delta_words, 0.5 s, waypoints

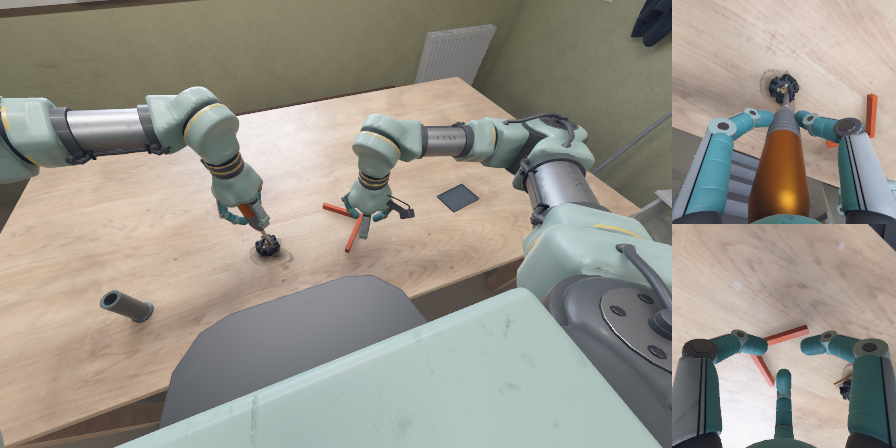R 73 488 344, -1 100 0, -94 -1 -33, 40, tips 0 -28 133, 25 14 133, -24 14 133. L -189 439 326, 2 100 1, 17 -2 99, 29, tips 0 22 146, 19 -11 145, -21 -11 145. Base. Camera 1356, 0 82 57, 100 0 0

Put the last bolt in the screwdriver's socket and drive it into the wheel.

R left 1 tipaway 0t500501501i500500500m500500500 L left 35 down 7 near 14 tipaway 5 tipright 15 close 15t500475486i473516481m530516480 B500500500
